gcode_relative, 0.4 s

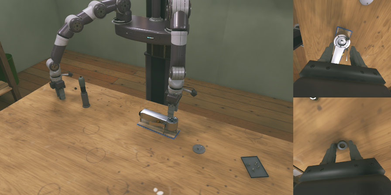R 497 -401 18, 0 0 -100, 28 96 0, 42. L 450 359 135, 2 -4 -100, 100 8 2, 52. Base. Camera 1322 709 861, -72 -41 -56, -49 87 -1

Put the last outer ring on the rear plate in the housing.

T1 G91 G1 X0.2 Y0.6 Z-0.1 A0.0 B0.1 C0.0 S0.0
